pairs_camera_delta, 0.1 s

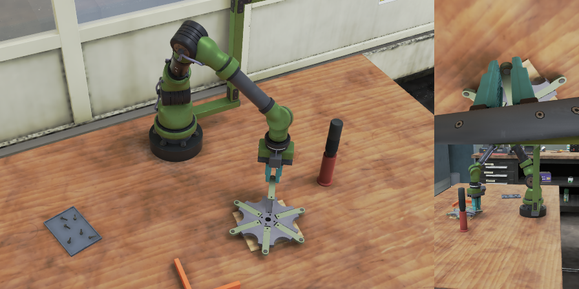R 159 91 1699, -2 73 68, 99 10 -7, 17. Camera 1290, 3 -73 -68

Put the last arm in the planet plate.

position x=-3 y=+8 z=-5 rotation rx=-0.5 ry=+0.0 rz=+0.3 grip=-17
